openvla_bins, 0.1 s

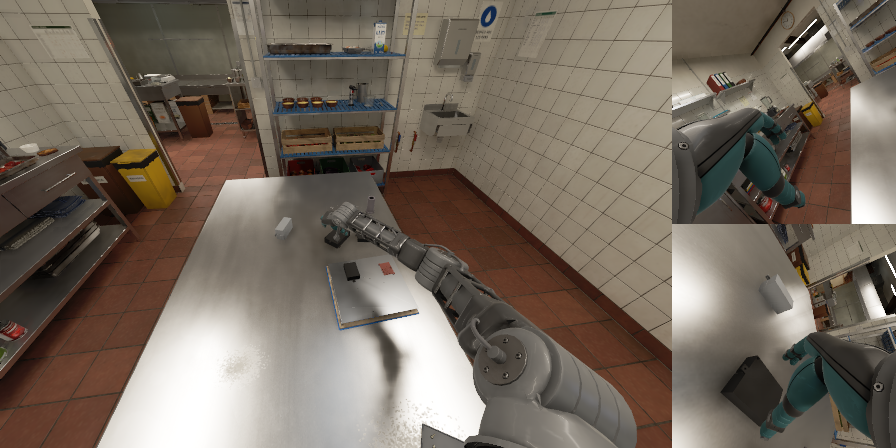R -3 21 1000, 29 40 87, -82 -37 44, 96, tips 15 -9 124, 24 103 125, 6 103 125, -10 40 66. L -473 361 183, -32 42 85, 56 81 -19, 82, tips 15 2 124, 24 -95 125, 7 -95 125, -10 -40 66. Base. Head -60 40. Camera 1500, 0 -76 -65

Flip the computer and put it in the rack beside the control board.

129 132 132 128 128 128 255 128 128 128 128 128 128 128 128 128 128 128 128 128 128 128 128 128 128 218 128 128 128 128 128 128 128 128 128 128 128 128 128 128 128 128 128
